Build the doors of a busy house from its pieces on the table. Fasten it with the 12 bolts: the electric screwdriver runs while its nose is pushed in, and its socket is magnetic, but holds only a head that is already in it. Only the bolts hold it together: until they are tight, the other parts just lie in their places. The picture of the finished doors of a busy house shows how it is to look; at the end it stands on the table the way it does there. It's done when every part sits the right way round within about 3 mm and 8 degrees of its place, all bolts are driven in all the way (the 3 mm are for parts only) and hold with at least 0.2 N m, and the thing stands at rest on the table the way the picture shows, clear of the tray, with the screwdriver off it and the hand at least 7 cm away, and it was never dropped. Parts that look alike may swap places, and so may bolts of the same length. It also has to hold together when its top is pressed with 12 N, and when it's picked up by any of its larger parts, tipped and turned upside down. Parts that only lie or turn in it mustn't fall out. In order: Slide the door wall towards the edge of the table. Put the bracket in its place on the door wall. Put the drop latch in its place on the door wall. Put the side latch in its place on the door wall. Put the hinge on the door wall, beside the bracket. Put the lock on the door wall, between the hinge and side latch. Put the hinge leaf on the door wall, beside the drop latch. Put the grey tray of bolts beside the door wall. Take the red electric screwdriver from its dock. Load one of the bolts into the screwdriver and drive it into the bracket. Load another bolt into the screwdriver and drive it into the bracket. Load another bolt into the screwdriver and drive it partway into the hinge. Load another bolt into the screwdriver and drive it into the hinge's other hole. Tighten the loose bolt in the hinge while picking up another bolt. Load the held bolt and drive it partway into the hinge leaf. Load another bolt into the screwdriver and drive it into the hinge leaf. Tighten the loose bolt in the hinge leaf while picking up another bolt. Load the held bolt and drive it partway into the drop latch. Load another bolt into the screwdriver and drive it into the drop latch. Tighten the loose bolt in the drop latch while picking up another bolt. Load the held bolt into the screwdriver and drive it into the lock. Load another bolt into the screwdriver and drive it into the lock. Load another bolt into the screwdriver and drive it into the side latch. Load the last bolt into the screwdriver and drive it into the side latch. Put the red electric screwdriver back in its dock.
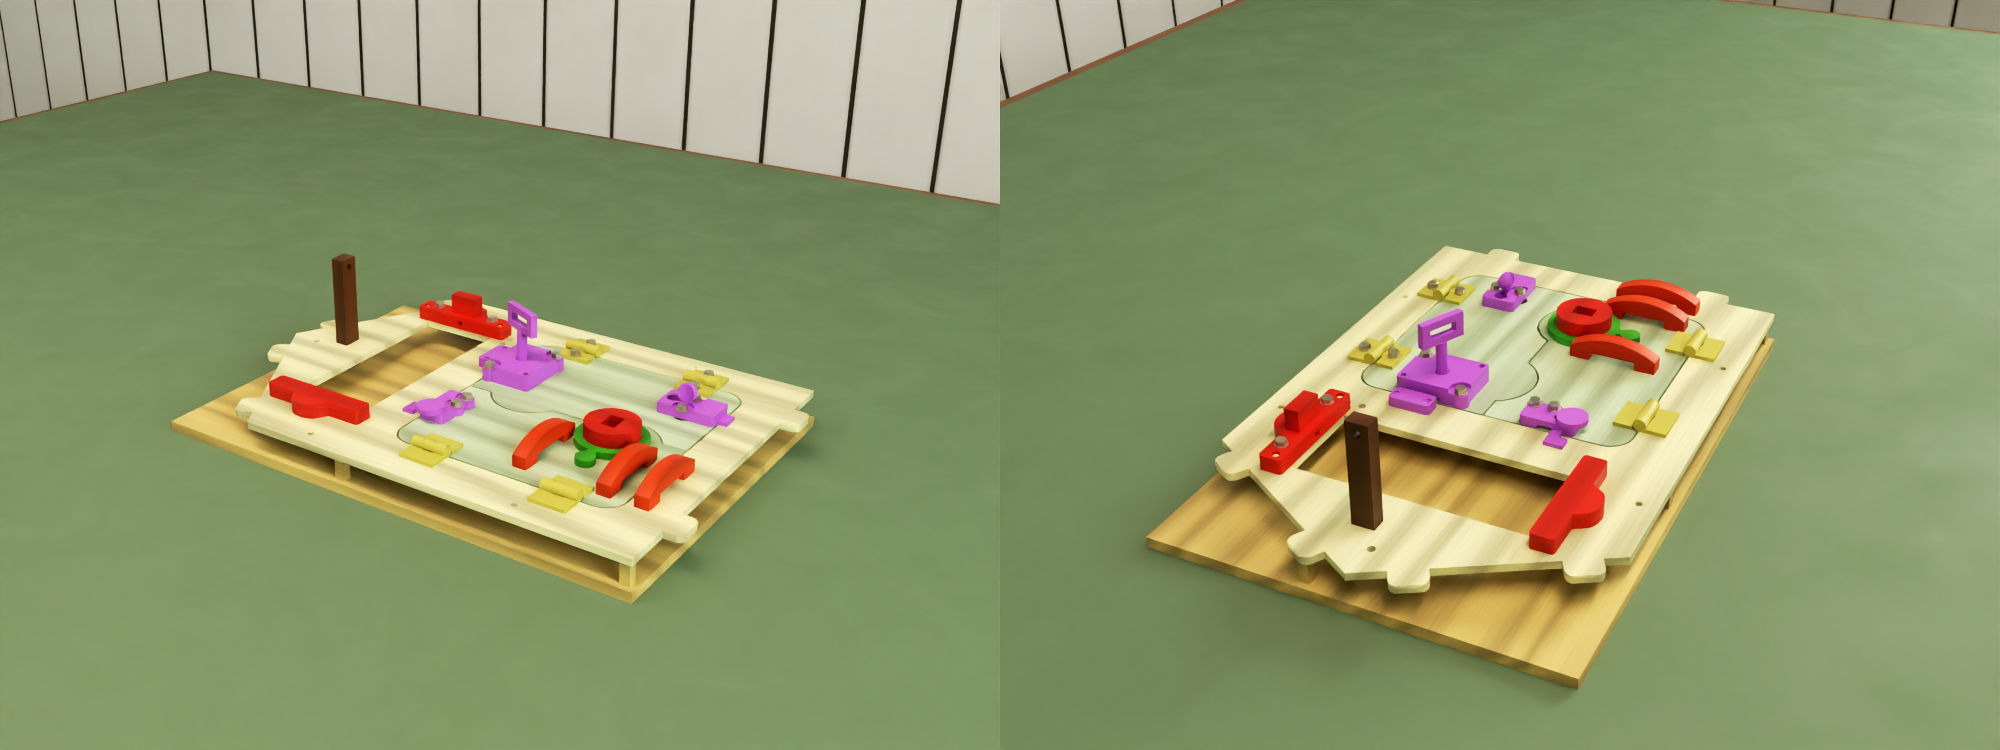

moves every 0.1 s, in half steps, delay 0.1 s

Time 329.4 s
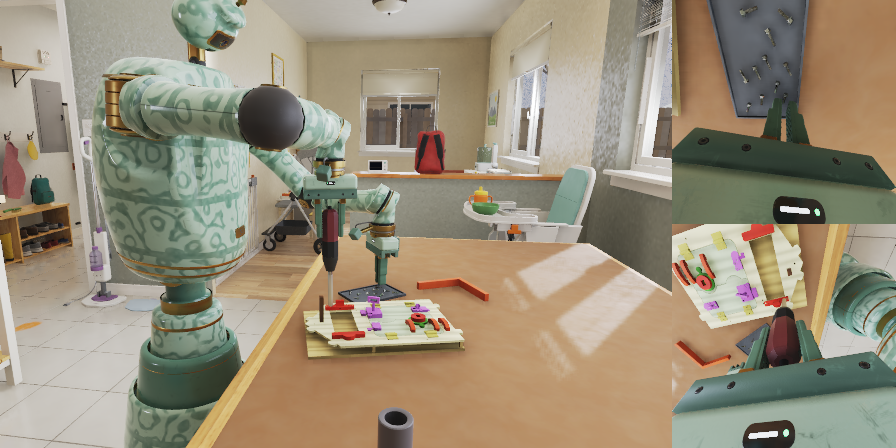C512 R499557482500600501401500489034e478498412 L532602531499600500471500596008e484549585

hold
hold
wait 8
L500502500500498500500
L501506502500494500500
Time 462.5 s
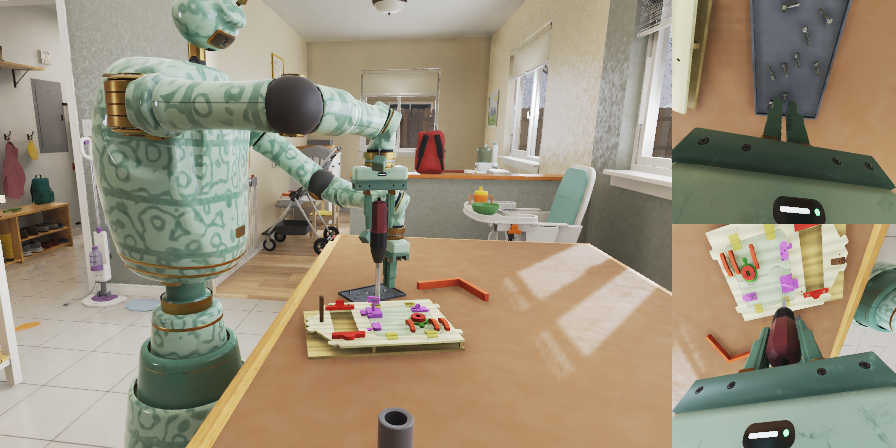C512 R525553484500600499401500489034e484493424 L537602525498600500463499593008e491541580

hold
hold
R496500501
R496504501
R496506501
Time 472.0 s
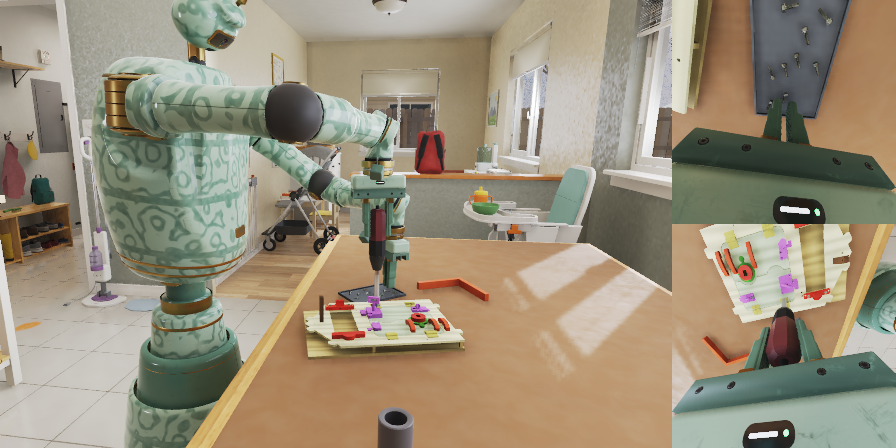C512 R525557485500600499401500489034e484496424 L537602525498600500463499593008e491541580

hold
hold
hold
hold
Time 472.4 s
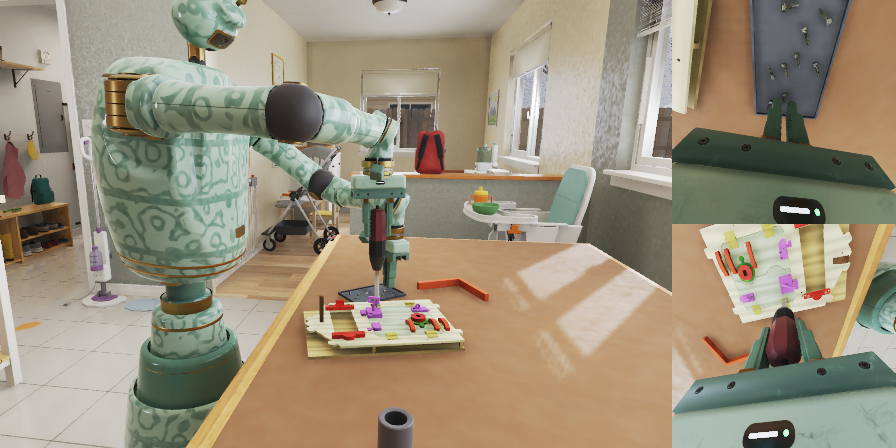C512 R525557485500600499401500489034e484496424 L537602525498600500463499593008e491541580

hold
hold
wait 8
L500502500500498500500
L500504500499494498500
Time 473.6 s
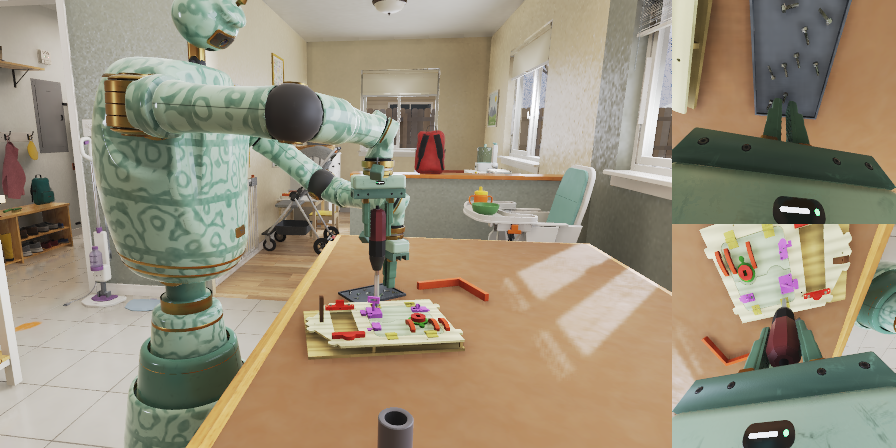C512 R525557485500600499401500489034e484496424 L537602525498600500463499593008e491541580

L501508502499490498500
L501510502501492497500
L498510501502494499500
L498510501
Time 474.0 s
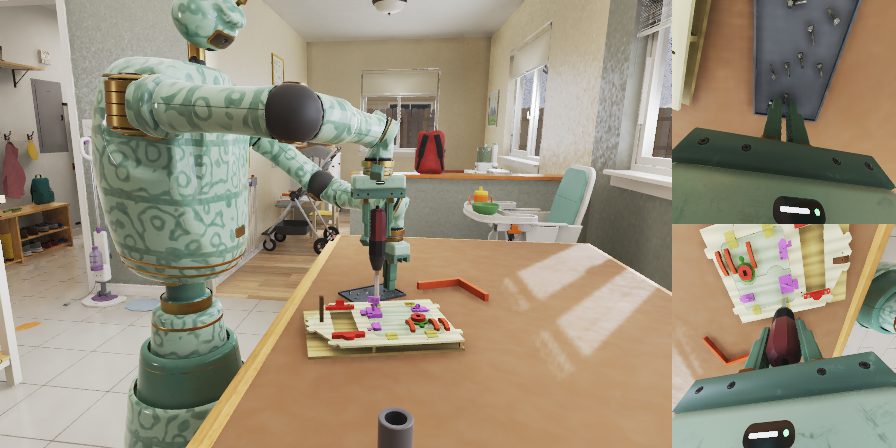C512 R525557485500600499401500489034e484496424 L537603525500600500458500591008e491542580

L500510500
L500510500
hold
R500498500500500500500 L500500500
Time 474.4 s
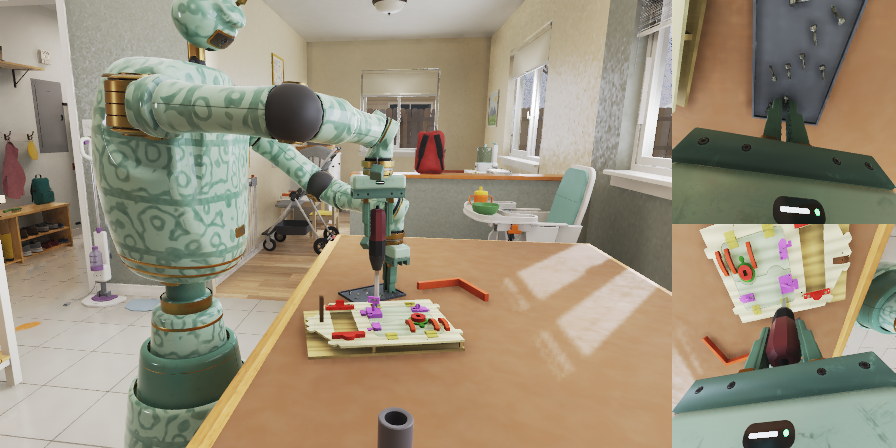C512 R524557485501600499401500489034e484496424 L537605525500600500457500590008e491542579

hold
hold
hold
hold
hold
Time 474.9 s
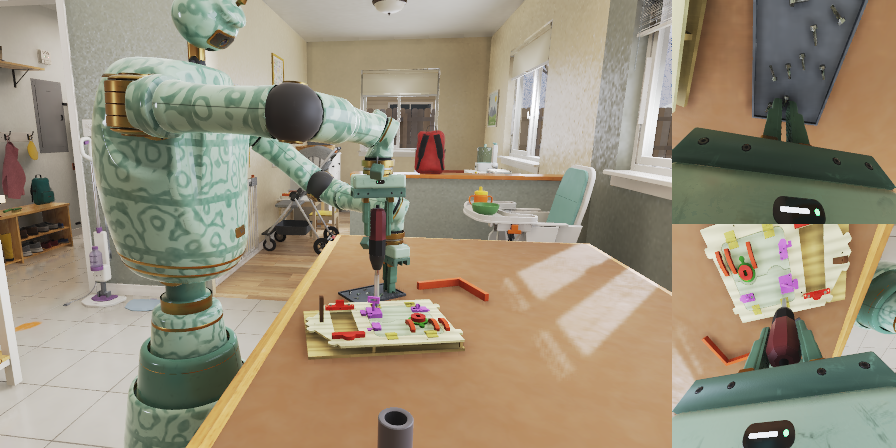C512 R525557485500600499401500489034e484496425 L537605525500600500457499590008e491542579

L498500501500500500492
hold
hold
hold
hold
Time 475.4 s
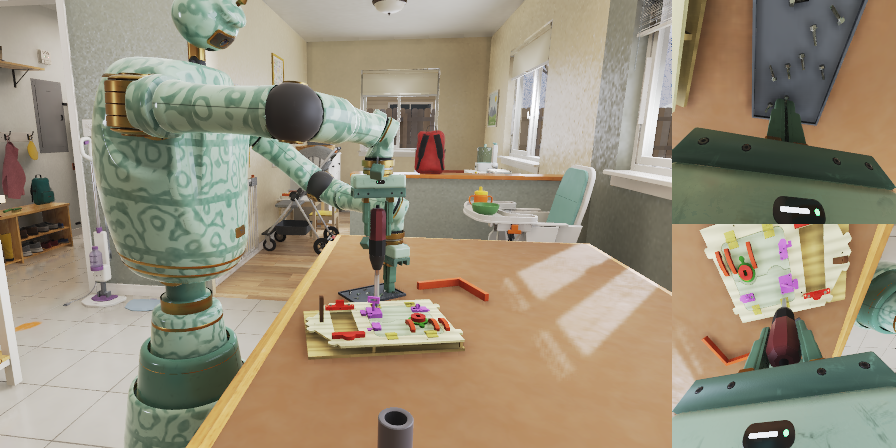C512 R525557485500600499401500489034e484496424 L537605525500600500457499590002e491542580

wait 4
L500494500
L500486500
L500470500
L498462501
L498464501
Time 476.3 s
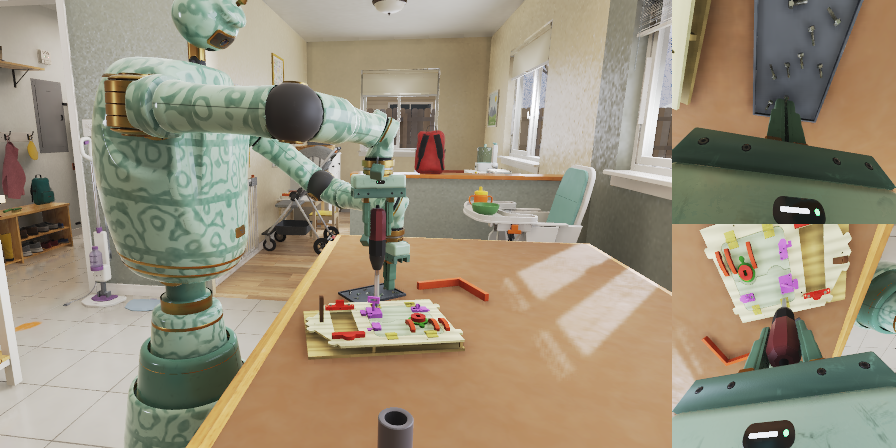C512 R525557485500600499401500489034e484496424 L537602525500600500457500591002e491542580

L500476500
L500488500
hold
hold
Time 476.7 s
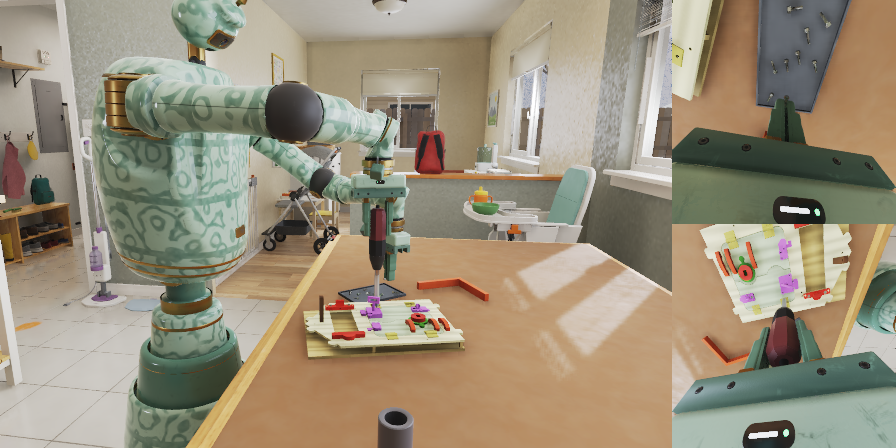C512 R525557485500600499401500489034e484496424 L537597525500600500457499591002e492540582

hold
hold
hold
hold
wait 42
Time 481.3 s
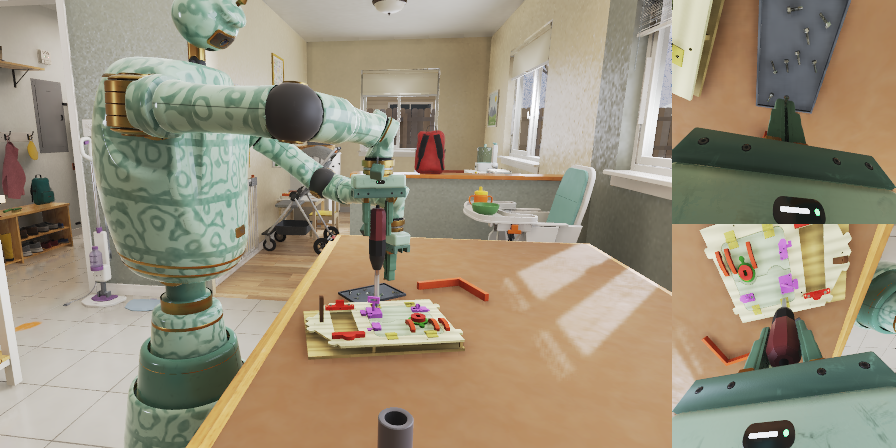C512 R525557485500600499401500489034e484496424 L537597525500600500457499591002e492540582

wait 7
L499494496497498499500
L498486489494492499500
L496484479484478498500
L495484467470460498500
L495486460458446502500
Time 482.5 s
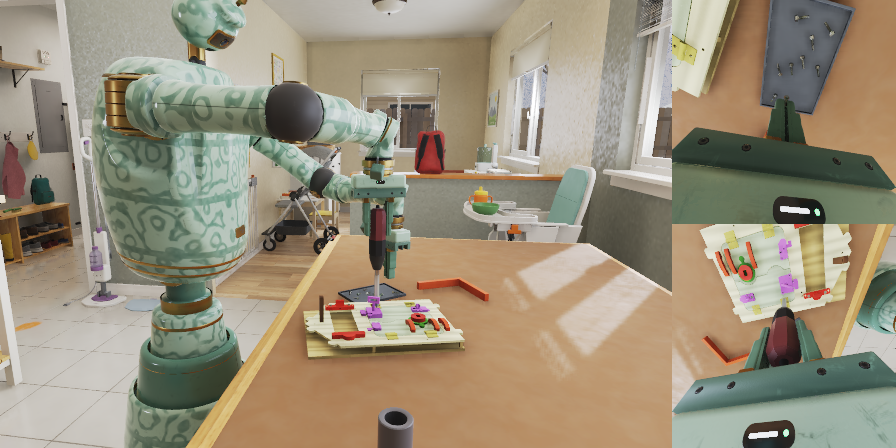C512 R525557485500600499401500489034e484496424 L536595523500600495451504587002e492540583

L496488455451438506500
L496492455449434510500
L495494457445436515500
L497494459444438521500
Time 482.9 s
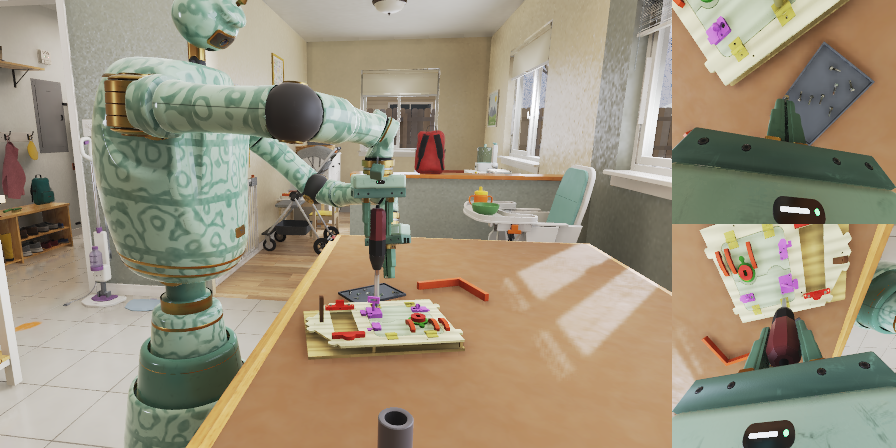C512 R525557485500600499401500489034e484496425 L535593514505594465419524554002e486546588

L497492459443440526500
L495490457443446531500
L497490459445450532500
L497498459452460530500
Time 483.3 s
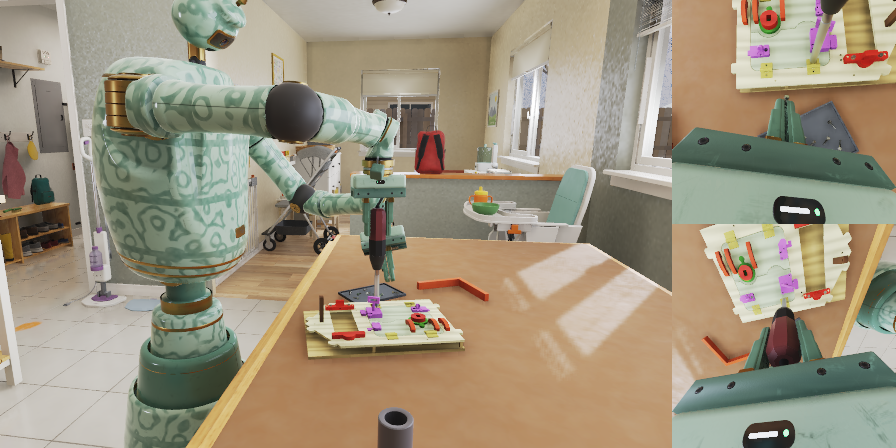C512 R525557485500600499401500489034e484496424 L534591505511575434402519506002e476554590

L499510460465472523500
L503518457480486513500
L504524459492494506500
L504524466
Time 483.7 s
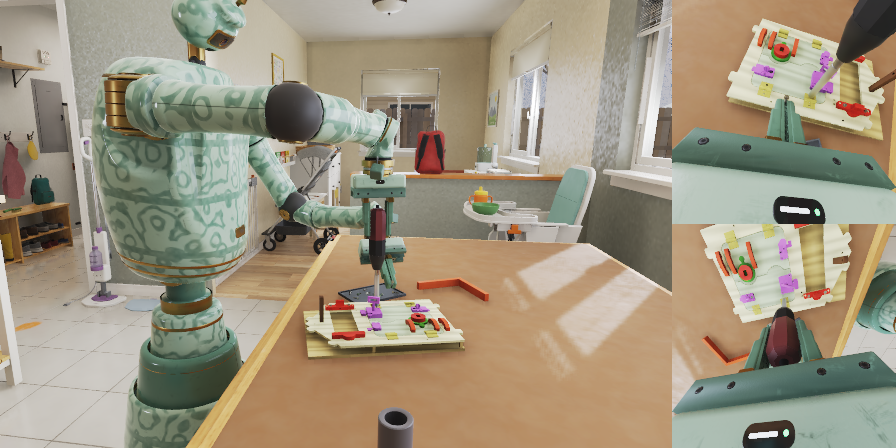C512 R525557485500600499401500489034e484496424 L534593496514558420402500482002e469559585

L502522482
L501518494
L500516500
L500512500
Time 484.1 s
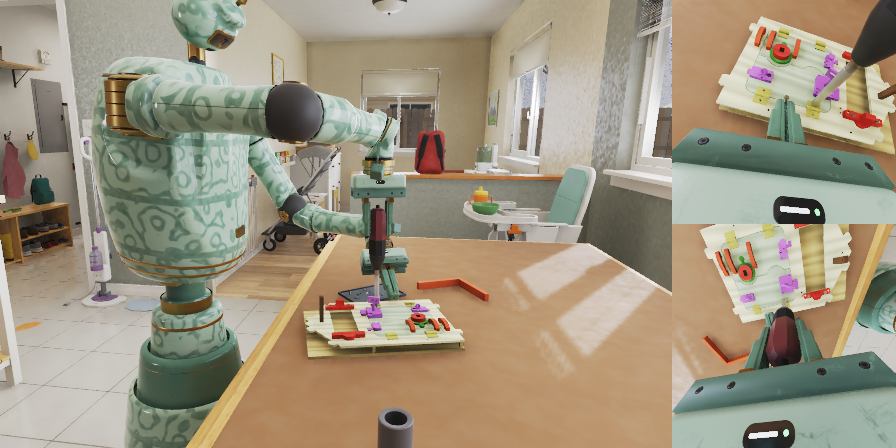C512 R525557485500600499401500489034e484496425 L535598492515557419402499481002e469560579

L500510500
hold
R500500500
hold
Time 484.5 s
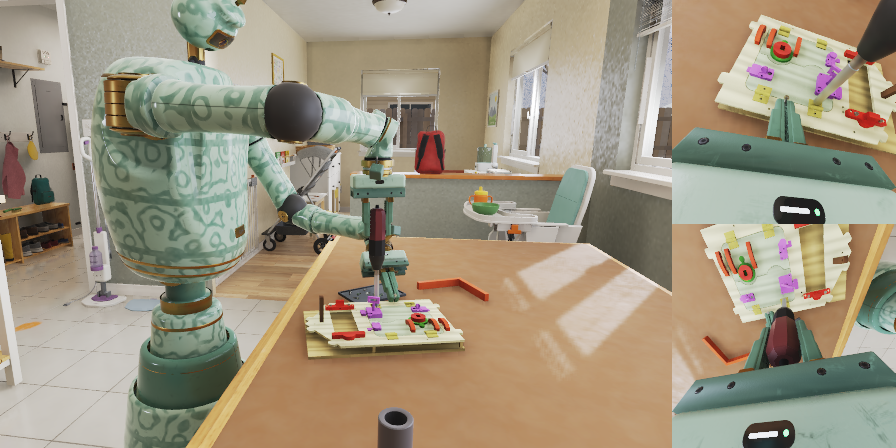C512 R524557485501600499401501489034e484496424 L535598492515556419402500481002e469560579

hold
hold
hold
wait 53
R500496500
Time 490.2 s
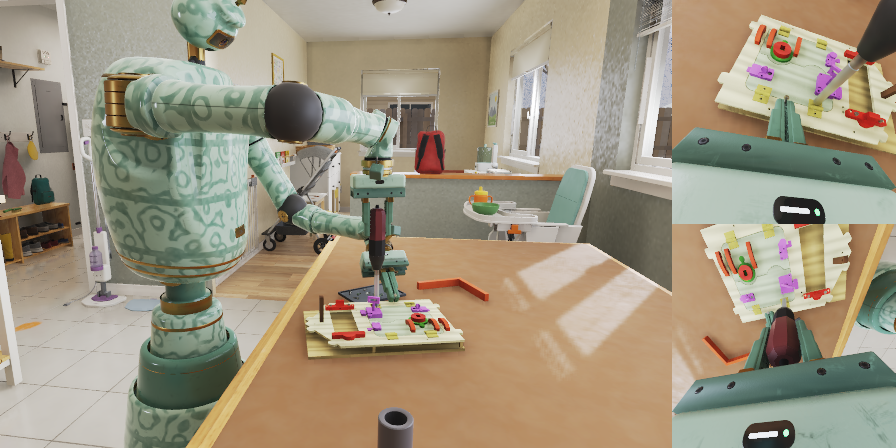C512 R524557485501600499401501489034e484496424 L535598492515556419402500481002e469560579

R502490499
R502480499
R502470499 L498510501
R500454500
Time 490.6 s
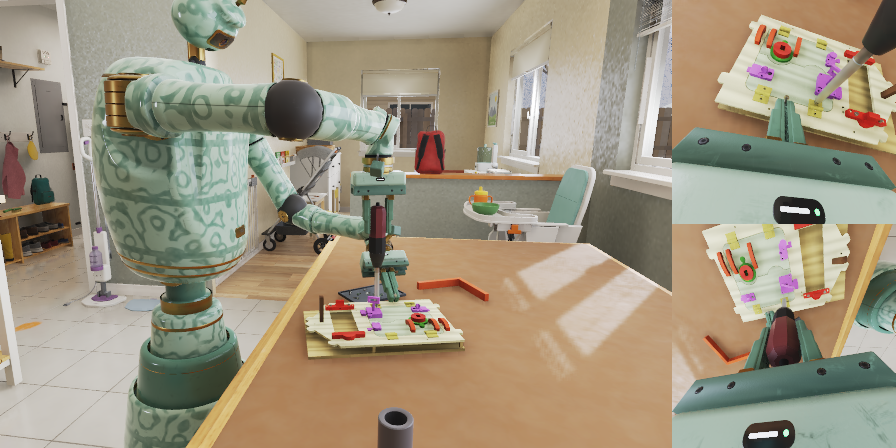C512 R524555485500600499401500489034e484495424 L535598492515556419402499482002e469560579

R501438497 L500508500
R501420494 L498504501
R499412488 L498496501
R494416473 L496482508
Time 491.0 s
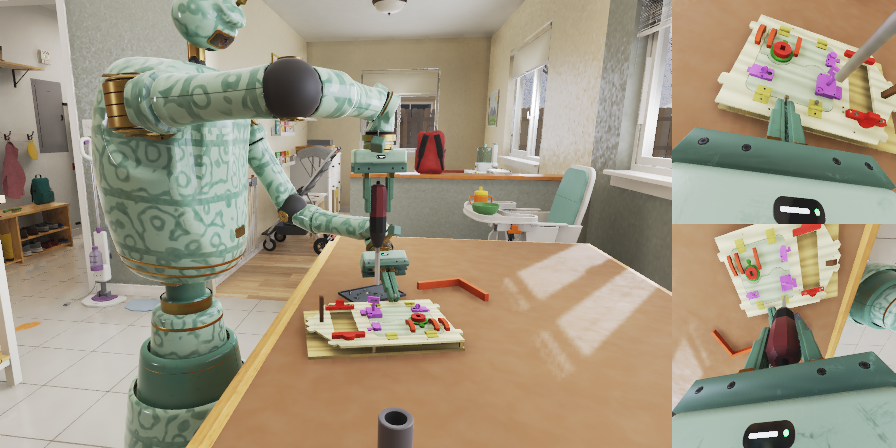C512 R525542484500600499401500489034e484487424 L535598492515557419402500481002e469560579

R489424455500500500500 L494464516
R484440441 L489452527
R485458438 L486444533502502496500
R489478455 L483450528509510484500
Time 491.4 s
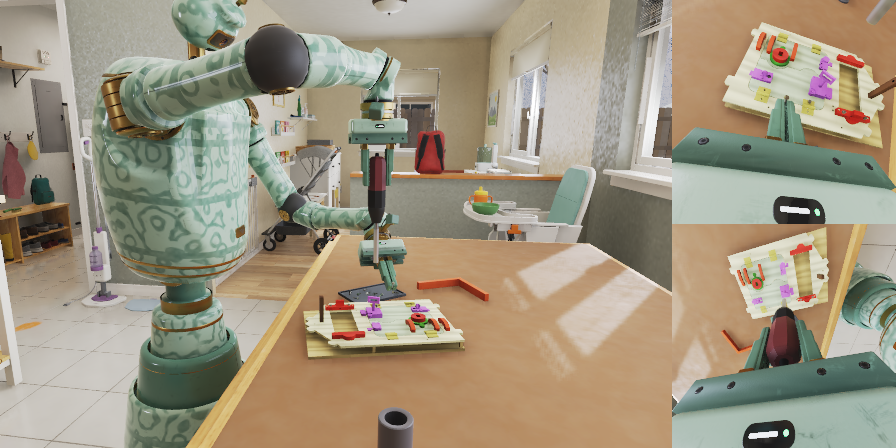C512 R522528474500600499401500489034e479478417 L534591496515558420402500481002e469559584

R493488476 L480458516516518470500
R499494491 L481476503528530452500
L483492499537540437500
R499498498 L488500496543546431500
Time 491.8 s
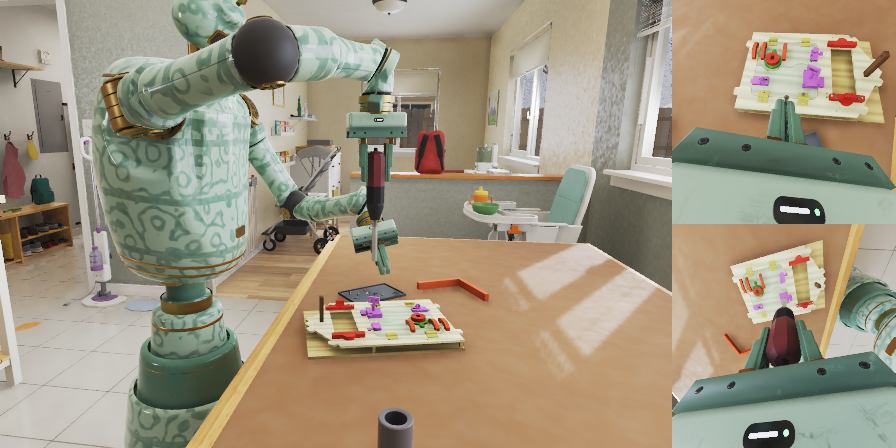C512 R521526469500600499401500489034e476476412 L530584499519565426404527499002e469558590

L488502496547550430500
L489502495548554432500
L491502497549554433500
L489500498550556435500
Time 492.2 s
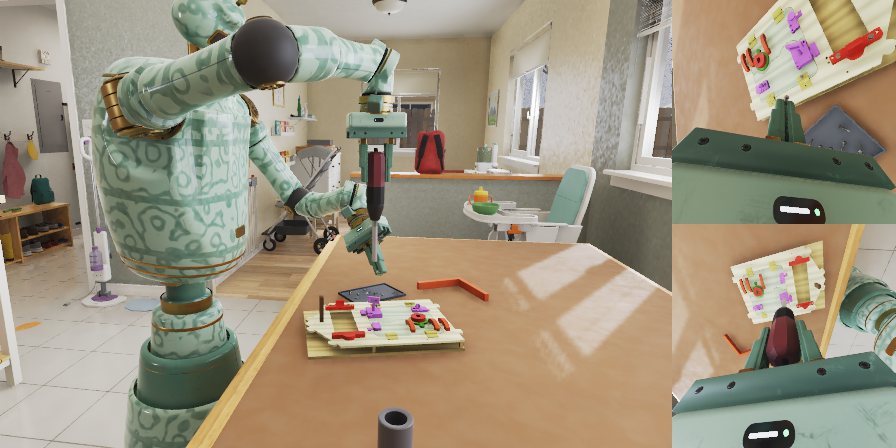C512 R521526469500600499401500489034e476476412 L528584498530574440436562545002e473556591

L489498498551556437500
L489498498554558440500
L491498497555558442500
L491498497557558445500
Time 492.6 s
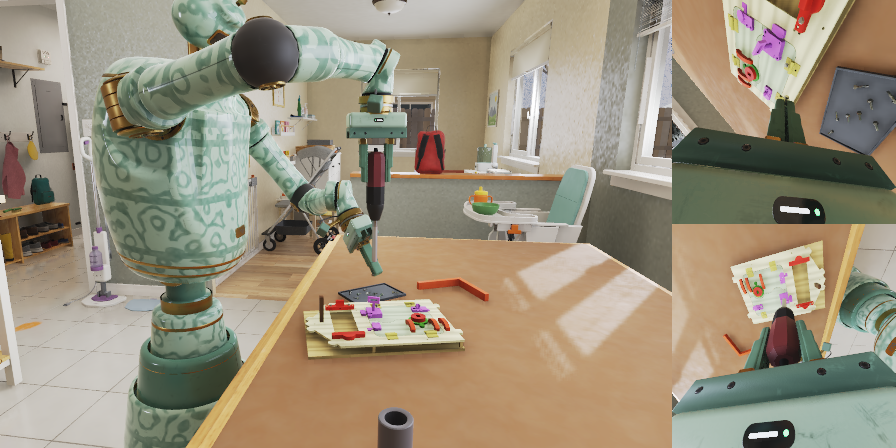C512 R521526469500600499401500489034e476476412 L527584497543577454492554584002e478553590

L489498495558558447500
L491498494561560447500
L491498494561560447500
L491496494562558449500e531474482
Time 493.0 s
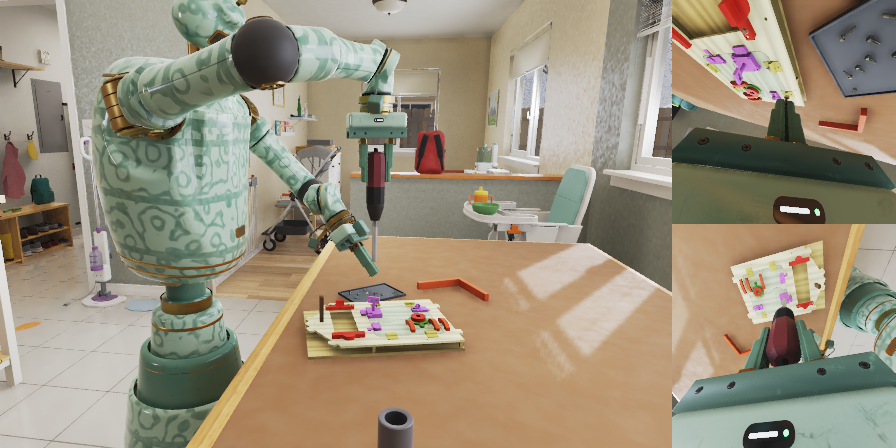C512 R521526469500600499401500489034e476476412 L525584496557575465545508589002e483549588

L489496495565556449500
L491496497569554452500
L491496497570552453500e529472471
L489494495570552453500
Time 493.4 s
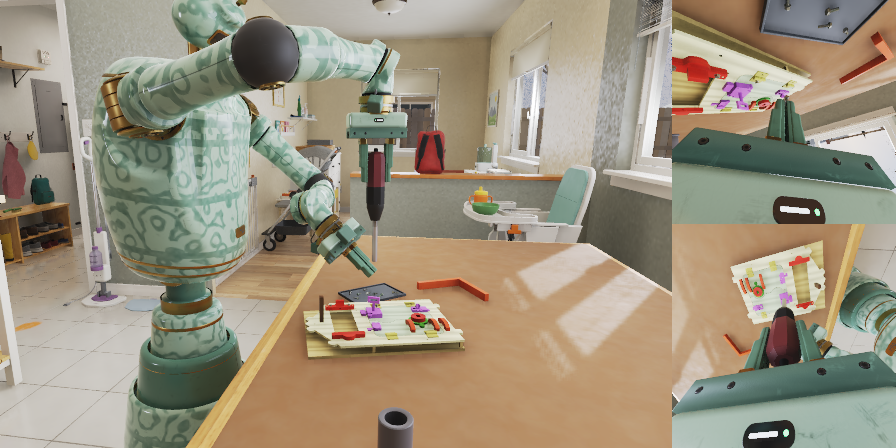C512 R521526469500600499401500489034e476476412 L523583495570566473568451555002e489544583

L489494495570550453500
R499498506 L489494495573548454500e522476464
R501500516 L488494493574546453500
R505504540 L487494492576544452500e517476457
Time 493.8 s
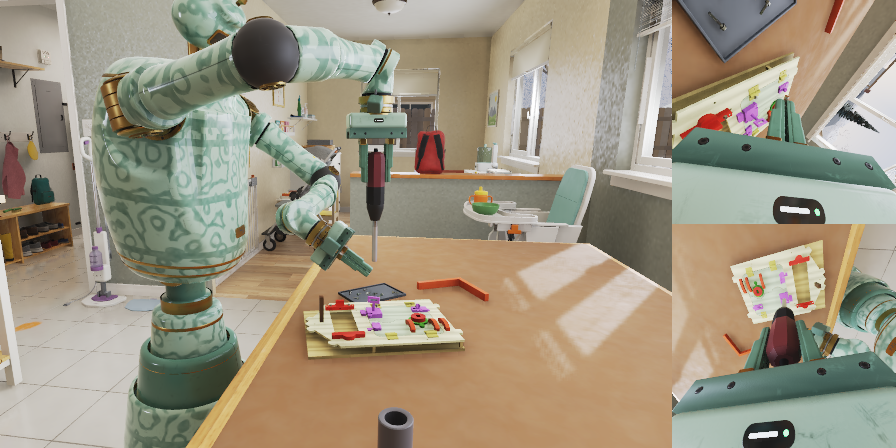C512 R521526470500600499401500489034e476476413 L521582494581553476553416496002e494538577

R509508564 L486492493576540452500
R509514571 L487492494579538452500
R507520565 L488492493579534452500e508480454
R505518543 L490492492579532449500
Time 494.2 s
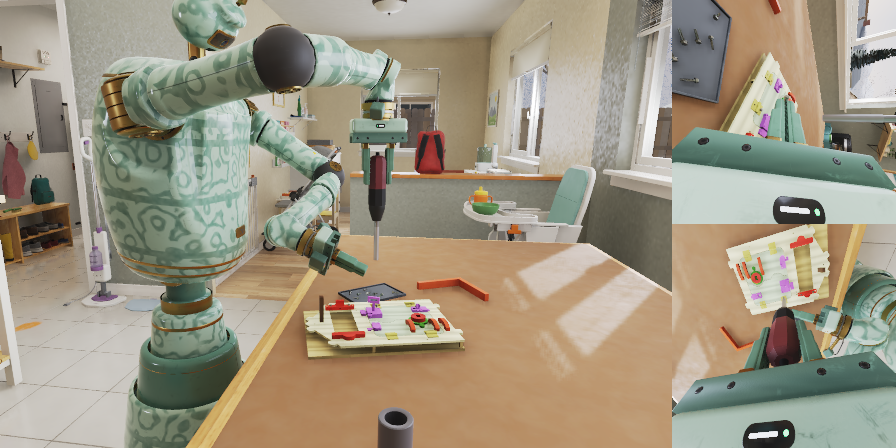C512 R524529482500600498401500489034e481477421 L519581493590536475513423438002e497534568

R502514521 L488490489579528449500
R500506507 L488490489578524450500e498488453
L491492489573520451500e494498466
L502494489558516461500e492506484
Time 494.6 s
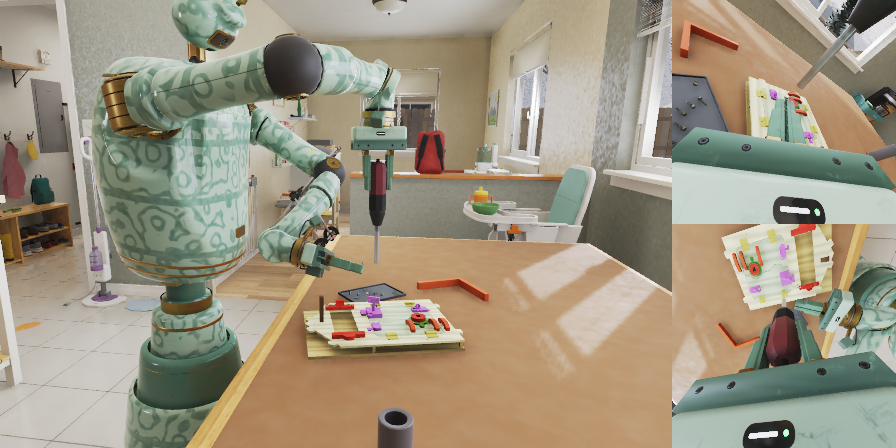C512 R524532486500600499401500489034e484479426 L516579490594516471477470407002e497531559

L514498488540510473500e493510497
L521498488522506486500
L522500490e502498499
L514498493502502499500
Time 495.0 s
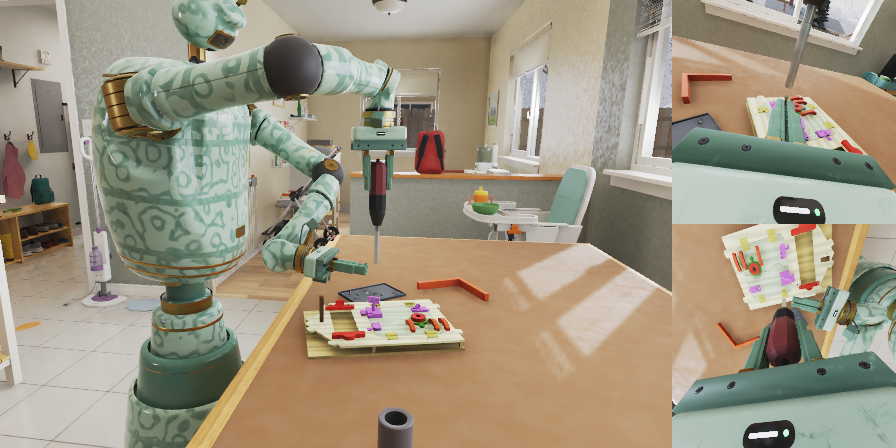C512 R524532486500600499401500489034e484479426 L520579488594507468468500405002e496531556

hold
hold
hold
hold
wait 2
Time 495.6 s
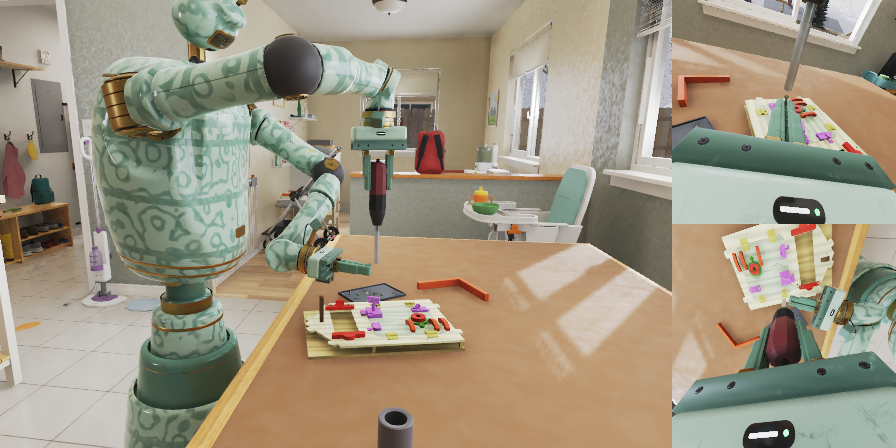C512 R524532486500600499401500489034e484479426 L521579487594507467467500405002e496531556

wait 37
L500500500
L506500498
L509500496
L513500494
L511500495e499504503
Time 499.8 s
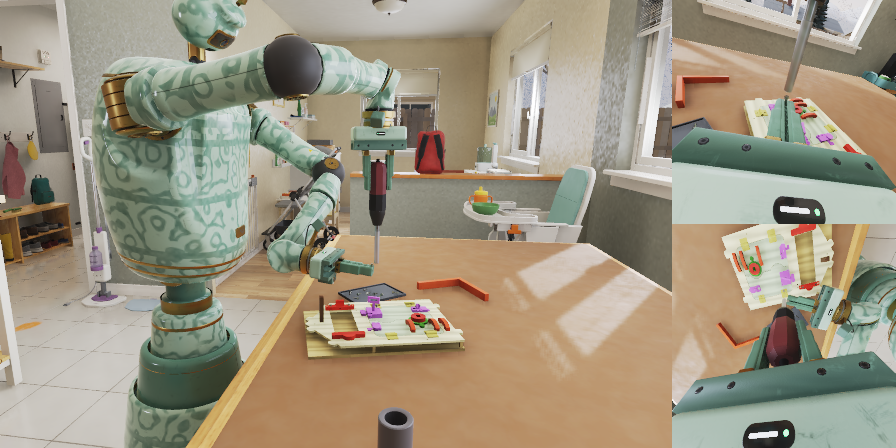C512 R524532486500600499401500489034e484479426 L523579487594507467467500405002e497530556

L508498497
L503496501e498506511
L502490499
L500490500
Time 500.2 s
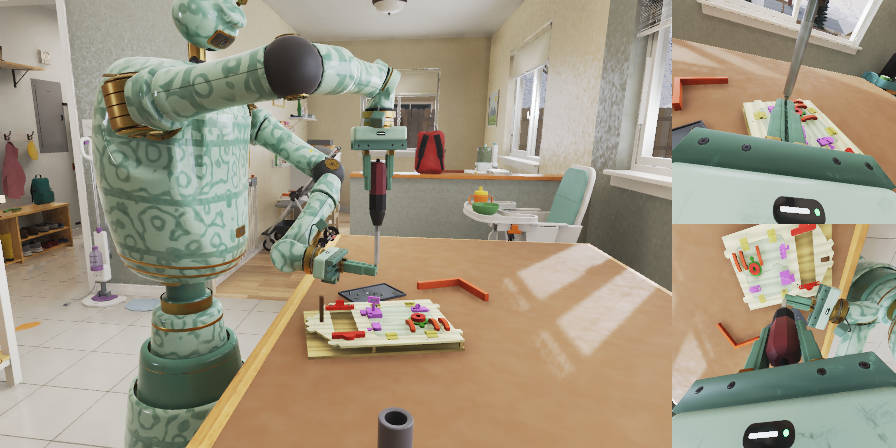C512 R524532486500600499401500489034e484479426 L524579486594508468468500405002e496531557

L498490501
L497488499
L497486499
R498500501500500500500 L497484499
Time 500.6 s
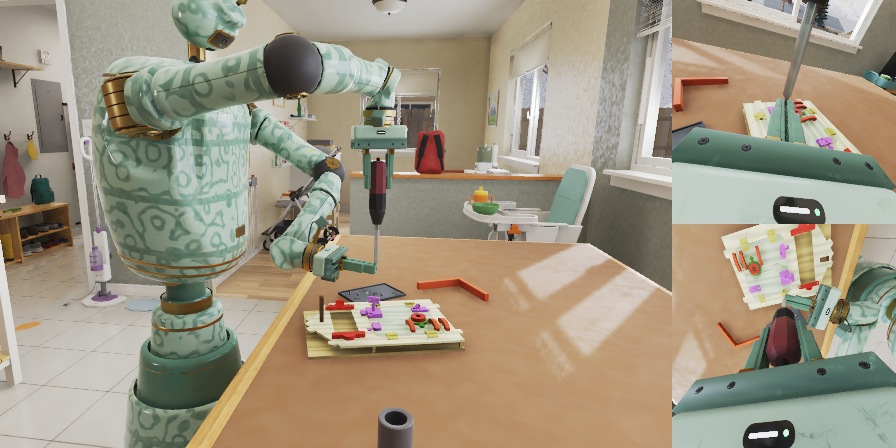C512 R524532486500600499401500489034e484479426 L524578486594508468467500405002e497531557

L500486500
L500488500
hold
hold
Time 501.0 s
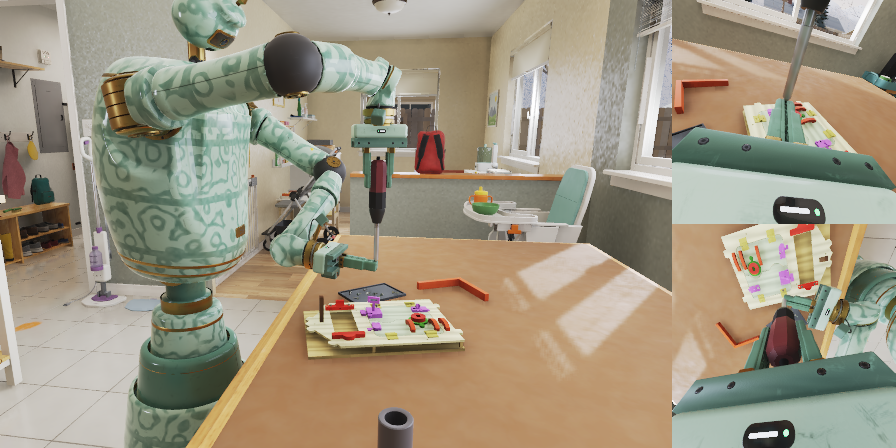C512 R524531486499600499401499489034e484478426 L524576486594508468467500405002e497530558

L497494499
hold
hold
hold
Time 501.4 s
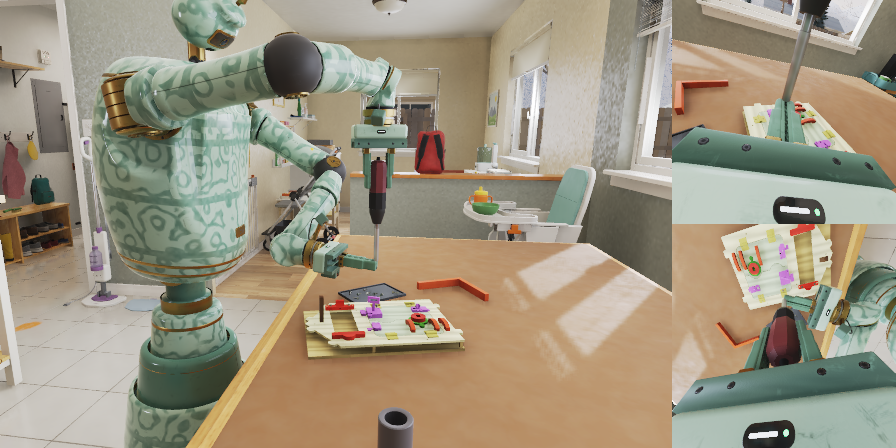C512 R524531486499600499401499489034e484478426 L524576486594508467467500405002e497530558

hold
hold
hold
hold
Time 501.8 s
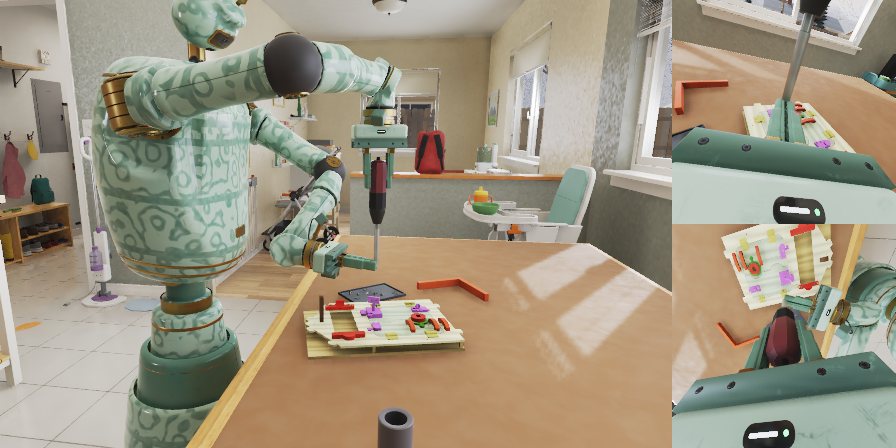C512 R524531486499600499401499489034e484478426 L524576486594508467467500405002e497530558

hold
hold
hold
hold
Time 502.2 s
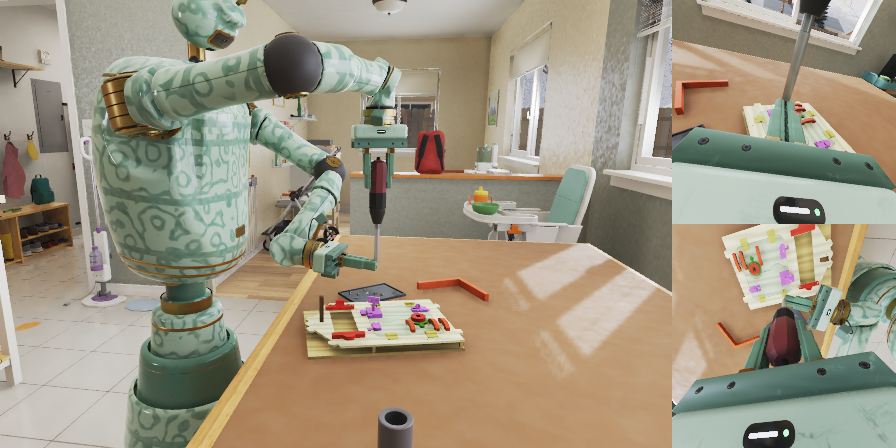C512 R524531486500600499401500489034e484478426 L524576486594508467467500405002e497530558

hold
hold
hold
hold
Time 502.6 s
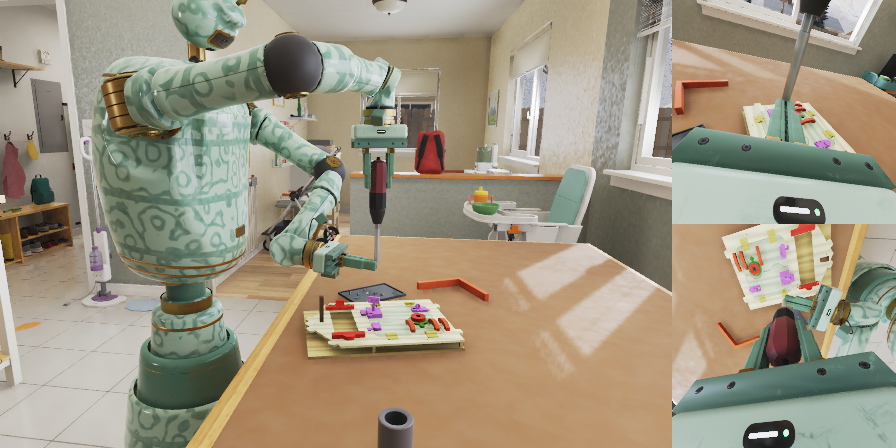C512 R524531486500600499401500489034e484478426 L524576486594508467467500405002e497530558

hold
hold
hold
hold
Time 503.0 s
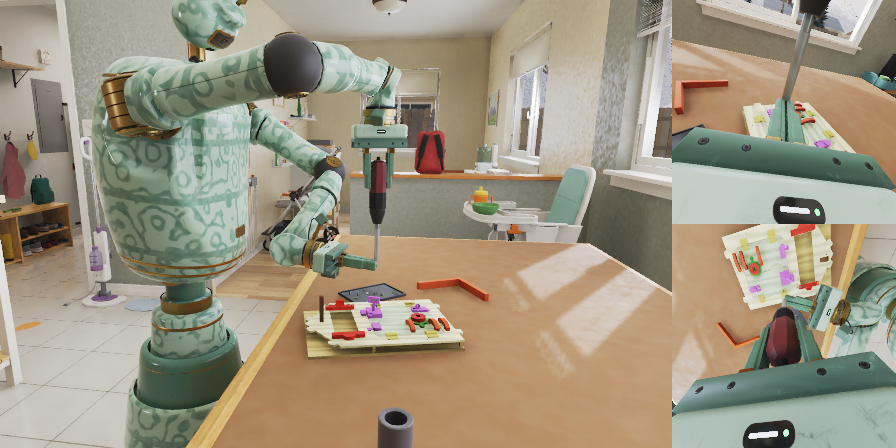C512 R524531486500600499401500489034e484478426 L524576486594508467467500405001e497530558

hold
hold
hold
hold
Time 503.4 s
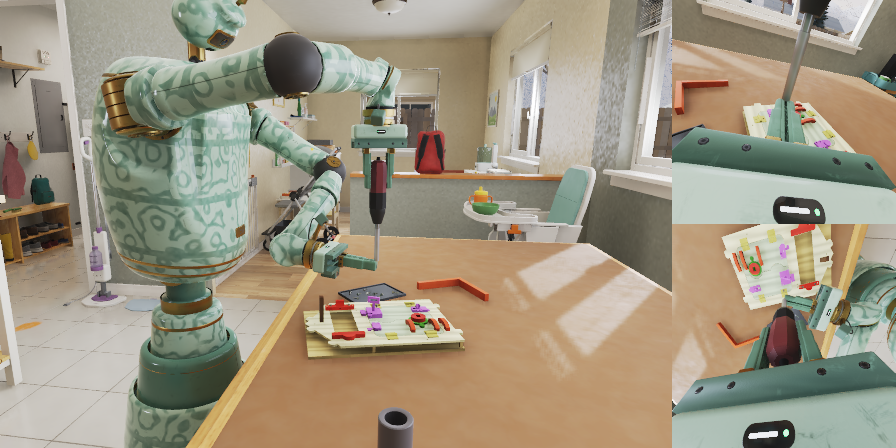C512 R524531486500600499401500489034e484478426 L524576486594508467467500405001e497530558

hold
hold
hold
hold
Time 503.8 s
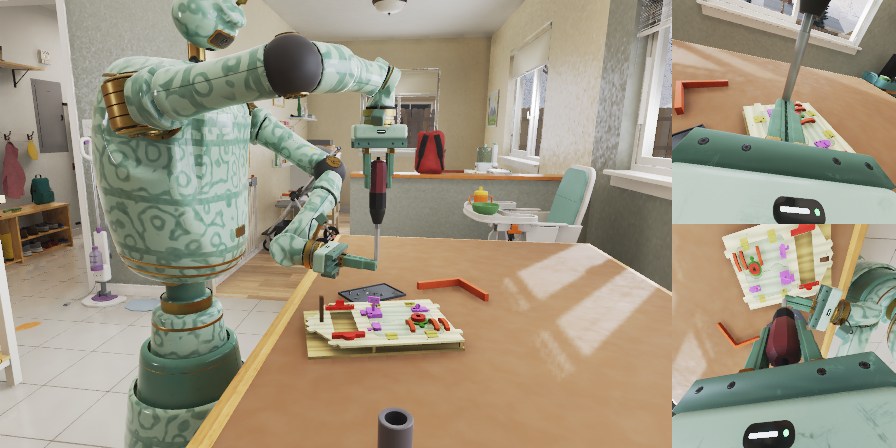C512 R524531486500600499401500489034e484478426 L524576486594508467467500405001e497530558

hold
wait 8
L500496500501500497515
hold
hold
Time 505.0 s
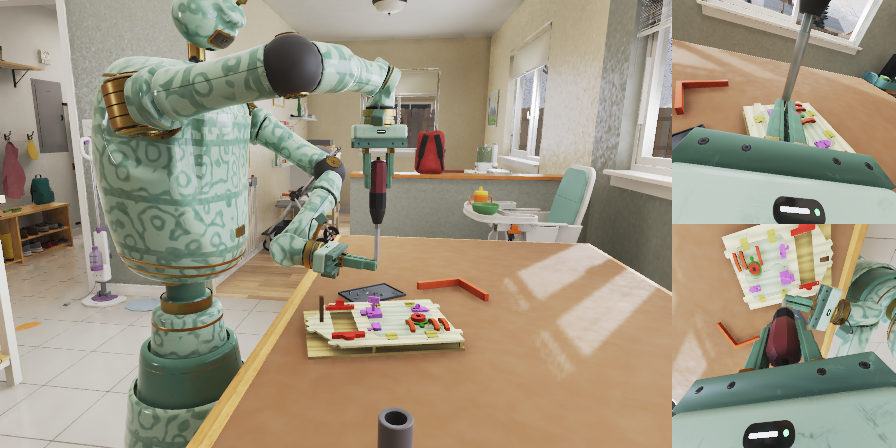C512 R524531486500600499401500489034e484479426 L524576486594507467467500405016e497530558

hold
R497494499 L494502502
R497488499 L492500503
R498484501 L487498509
